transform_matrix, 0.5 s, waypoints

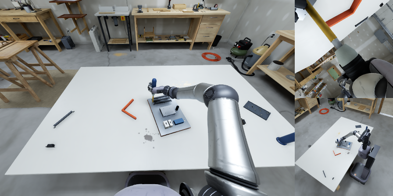R 668 -32 916, 92 39 -8, -40 90 -14, 0, tips 14 55 98, 18 60 105, 4 31 101, -10 43 100. Base. Head 0 50. Camera 129 -1 1406, 65 0 -76, 0 -100 0
matrix: -0.023 -0.403 0.915 0.668 -0.160 0.905 0.394 -0.032 -0.987 -0.137 -0.085 0.916; gripper: 0.000; thumb: 0.014 0.055 0.098; index: 0.018 0.060 0.105; middle: 0.004 0.031 0.101; ring: -0.010 0.043 0.100
base: 0.000 0.000 0.000
head: -0.001 0.866

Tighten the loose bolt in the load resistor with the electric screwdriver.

matrix: -0.027 -0.403 0.915 0.669 -0.162 0.905 0.394 -0.032 -0.986 -0.138 -0.090 0.906; thumb: 0.015 0.066 0.091; index: 0.017 0.052 0.103; middle: 0.004 0.029 0.100
